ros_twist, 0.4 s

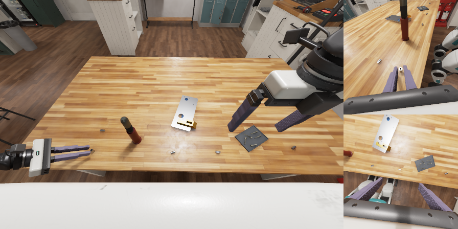R 300 -240 292, 1 0 -100, 0 -100 0, 128. L 313 402 37, 36 -65 -67, -87 -49 0, 20. Base. Head 0 55. Camera 142 0 577, 57 0 -82, 0 -100 0

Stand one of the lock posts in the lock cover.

right_twist: {linear: {x: 0.000, y: 0.000, z: 0.000}, angular: {x: 0.00, y: 0.00, z: 0.00}}
right_gripper: {position: 0.128}
left_twist: {linear: {x: 0.003, y: -0.001, z: -0.037}, angular: {x: 0.00, y: 0.00, z: 0.00}}
left_gripper: {position: 0.020}
cmd_vel: {linear: {x: 0.000, y: 0.000}, angular: {z: 0.000}}
head: {pan: 0.00, tilt: 0.00}
